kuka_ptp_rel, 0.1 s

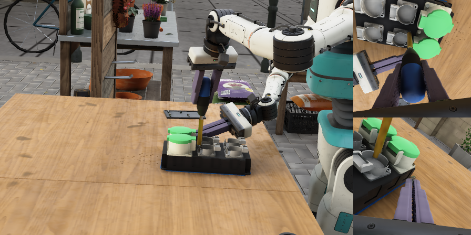R joints 29 23 -90 97 -49 -51 -108, 464 54 811, 84 45 -29, 53 -76 37, 3. L joints 68 55 -71 117 81 -72 -3, 446 143 954, 17 -36 -91, 89 46 -2, 36. Torso joints 409. Base. Camera 336 1789 1363, 10 -96 -27, -99 -12 6

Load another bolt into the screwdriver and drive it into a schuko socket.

R: PTP_REL {A1 0.26, A2 1.56, A3 0.17, A4 1.79, A5 0.57, A6 0.02, A7 -0.43}
R: GRIP(0.0)
L: PTP_REL {A1 -0.08, A2 0.01, A3 -0.05, A4 0.10, A5 -0.11, A6 0.07, A7 0.09}
L: GRIP(0.3)
